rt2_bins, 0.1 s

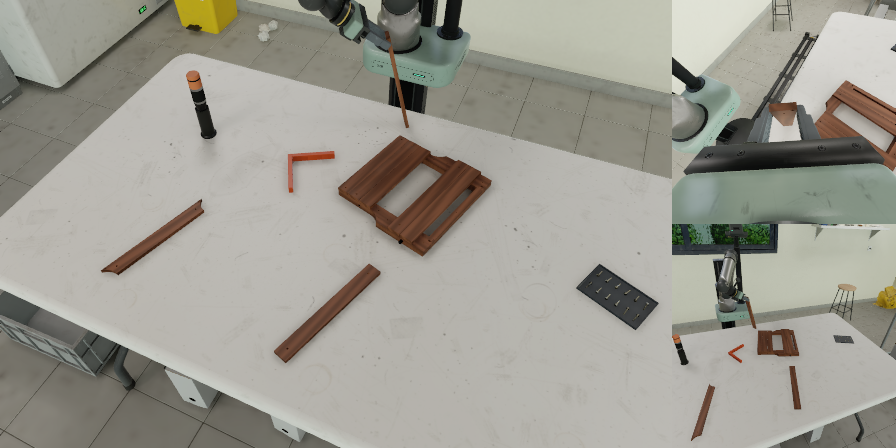R 446 101 1053, -39 68 -61, 87 50 0, 35. Base. Camera 1635 544 1849, -57 -29 -77, -42 91 -3

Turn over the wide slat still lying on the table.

0 135 116 126 124 126 128 204 128 128 128
